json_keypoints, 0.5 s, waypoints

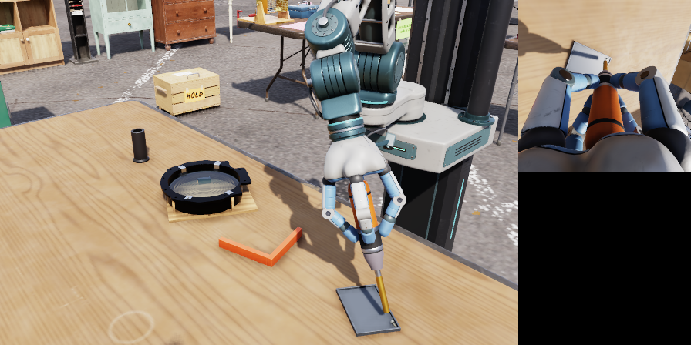R 555 280 914, 8 42 -90, 76 57 33, 27, tips 0 -23 156, 25 0 156, 0 23 157, -22 0 157. Base. Camera 1129 654 1354, -59 -67 -45, -75 66 0
{"arm": {"points": [545.7, 229.8, 1022.1, 537.0, 266.7, 905.8, 572.9, 293.5, 921.3], "thumb": [0.0, -23.3, 156.2], "index": [24.7, 0.0, 156.0], "middle": [0.0, 23.1, 156.8], "ring": [-22.2, 0.0, 156.7]}, "base": [0.0, 0.0, 0.000]}

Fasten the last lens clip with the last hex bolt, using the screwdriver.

{"arm": {"points": [524.6, 146.0, 969.7, 524.9, 225.1, 878.1, 553.2, 233.6, 891.1], "thumb": [-1.0, 3.7, 140.3], "index": [-14.3, -5.0, 129.0], "middle": [-3.0, -18.9, 124.8], "ring": [20.8, -5.0, 124.7]}}
